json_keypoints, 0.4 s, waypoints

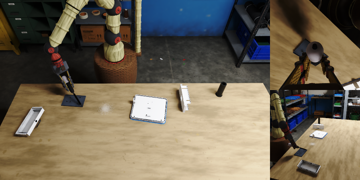R 418 -276 848, 26 23 -94, -65 76 1, 29. Base. Camera 1373 171 1893, -66 0 -75, 0 100 0
{"arm": {"points": [386.7, -303.9, 961.1, 433.4, -294.8, 848.3, 401.7, -257.8, 848.6]}, "base": [0.0, 0.0, 0.000]}

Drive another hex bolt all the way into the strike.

{"arm": {"points": [388.6, -302.6, 956.7, 426.1, -282.7, 844.0, 413.1, -267.4, 844.2]}}
